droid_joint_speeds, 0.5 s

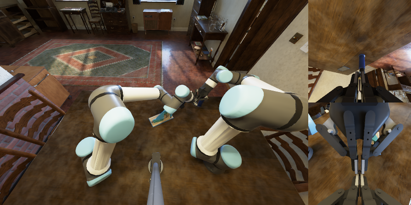R joints -16 5 107 81 69 32, 476 -310 195, -37 47 -80, 81 59 -2, 2. L joints 50 31 90 159 87 -2, 450 -275 203, 36 -52 -78, 80 59 -2, 6. Camera -85 5 857, 61 4 -79, 6 -100 0

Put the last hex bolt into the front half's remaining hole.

[0.00, 0.00, -0.01, -0.01, 0.00, 0.00, 0.81, 0.00, -0.01, 0.00, 0.00, 0.00, 0.00, 1.00]
